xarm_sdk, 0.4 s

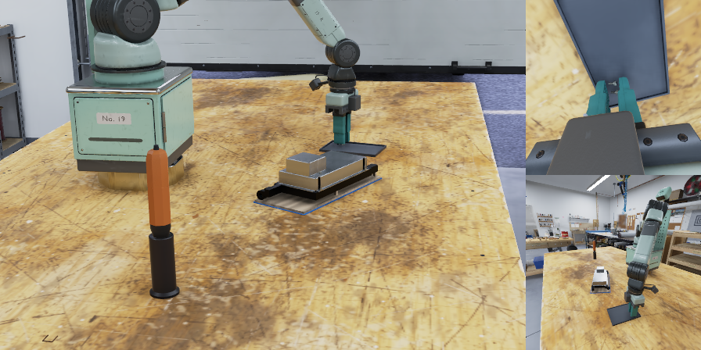R 431 331 22, 0 -1 -100, -35 -94 1, 16. Camera 637 -1728 570, -19 94 -30, 98 19 -2
arm.set_servo_cartesian([430.9, 330.5, 21.7, 179.4, -0.2, -20.5])
arm.set_gripper_position(147)

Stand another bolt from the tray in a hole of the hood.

arm.set_servo_cartesian([430.2, 330.3, 14.9, 179.4, -0.2, -20.5])
